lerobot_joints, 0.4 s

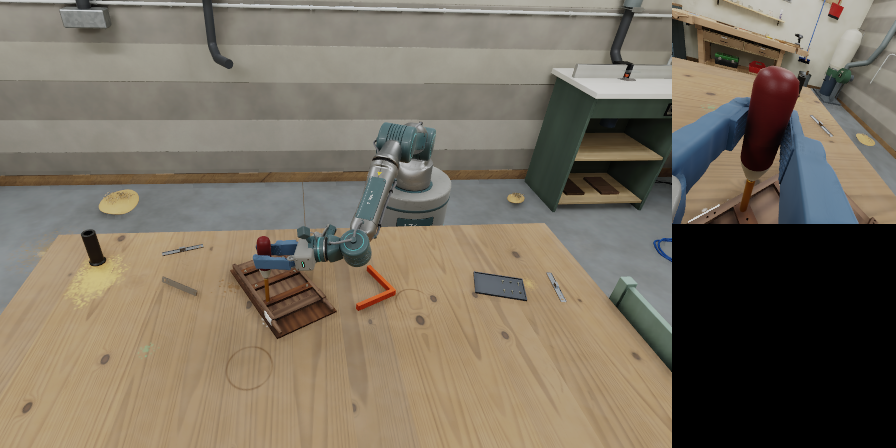R joints 26 63 55 -88 74 -63, 631 -562 947, -22 -96 -17, -97 22 0, 32. Torso joints 55. Base. Camera 1542 -480 1654, -82 10 -56, 10 99 3
{"j1.pos": 26.3, "j2.pos": 62.6, "j3.pos": 55.4, "j4.pos": -88.0, "j5.pos": 74.0, "j6.pos": -62.9, "grip.pos": 36, "t1.pos": 54.6, "forward.pos": 0.0, "left.pos": 0.0, "turn_left.pos": 0.0}

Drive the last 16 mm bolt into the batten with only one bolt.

{"j1.pos": 26.3, "j2.pos": 63.1, "j3.pos": 55.3, "j4.pos": -88.3, "j5.pos": 74.0, "j6.pos": -62.4, "grip.pos": 25, "t1.pos": 54.5, "forward.pos": 0.0, "left.pos": 0.0, "turn_left.pos": 0.0}
